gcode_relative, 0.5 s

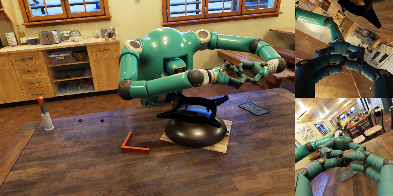R 527 107 292, 7 99 -10, 86 -12 -49, 23, tips 0 -20 128, 12 20 130, -12 20 130. L 529 101 291, -1 -100 0, 86 -1 -51, 4, tips 0 11 129, 12 -9 131, -12 -10 131. Base. Camera 1197 -618 614, -85 34 -41, 40 91 -8

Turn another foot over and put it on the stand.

T1 G91 G1 X0.0 Y0.0 Z0.0 A0.0 B0.0 C0.0 S14.8
T1 M100 (thumb) 0.0 1.8 0.4
T1 M100 (index) 0.0 -2.2 0.0
T1 M100 (middle) 0.0 -2.5 0.5
T2 G91 G1 X0.0 Y0.0 Z0.0 A0.0 B0.0 C0.0 S0.0
T2 M100 (index) 0.0 1.0 -0.7
